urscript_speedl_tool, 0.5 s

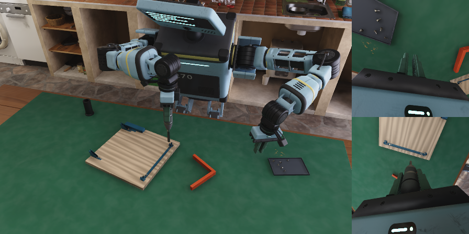R -41 635 849, -4 100 0, 2 0 100, 35. L 335 810 835, -10 99 9, -98 -8 -19, 12. Base. Camera 889, -1 60 80, 100 1 0

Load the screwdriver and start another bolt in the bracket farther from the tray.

speedl(in_tool([0.000, 0.000, 0.000, 0.00, 0.00, 0.00]), a=5) # right
rq_move(197) # right
speedl(in_tool([0.091, -0.149, -0.003, 0.07, 0.23, -1.01]), a=5) # left
rq_move(227) # left
set_base([0.000, 0.000, 0.000])
